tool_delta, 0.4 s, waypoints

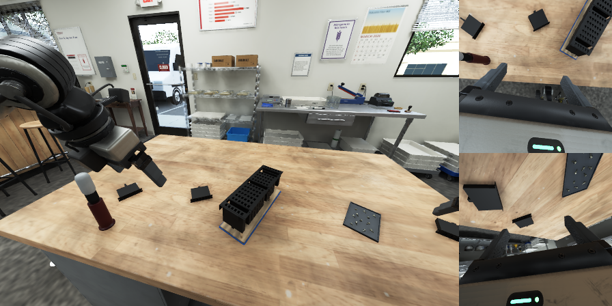R 581 318 240, 34 81 47, -70 -12 71, 110. L -197 187 275, 10 91 41, 93 6 -36, 108. Base. Camera 476, 0 45 89, 100 0 0

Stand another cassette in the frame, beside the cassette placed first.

R455462585505488494500 L500500500 B500500500
